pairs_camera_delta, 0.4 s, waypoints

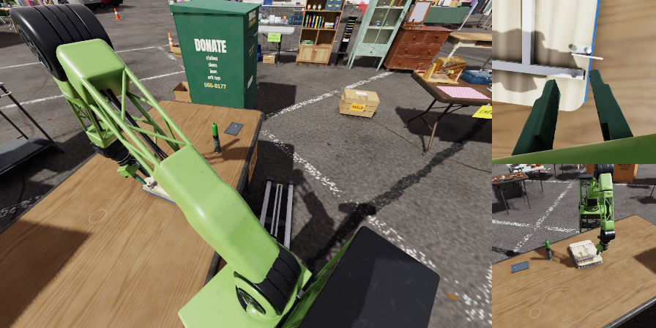R -496 82 929, 30 68 67, -7 71 -70, 36. Base. Camera 790, 0 -71 -71

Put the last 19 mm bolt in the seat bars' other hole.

position x=-7 y=-39 z=+37 rotation rx=-13.1 ry=-23.4 rz=+1.5 | base forward=+0 left=+0 turn_left=+0.0
